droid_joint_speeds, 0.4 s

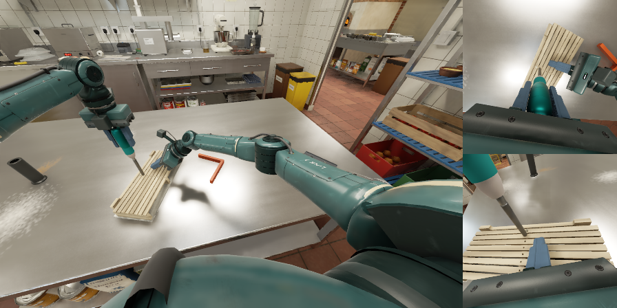R joints 70 4 -87 42 125 -37 115, 625 108 62, 23 80 -56, 96 -27 0, 0. L joints 93 19 -84 54 88 -97 20, 605 155 208, 1 -1 -100, -27 -96 0, 35. Torso joints 343. Base. Head -21 42. Camera 108 -30 517, 69 -26 -67, -35 -93 0

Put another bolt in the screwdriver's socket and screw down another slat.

[-0.01, -0.01, 0.01, -0.03, 0.00, -0.01, -0.02, 1.00, -0.03, 0.00, 0.00, 0.01, -0.01, 0.02, 0.00, 1.00, 0.000, 0.000, 0.000, 0.000, 0.00, 0.00]
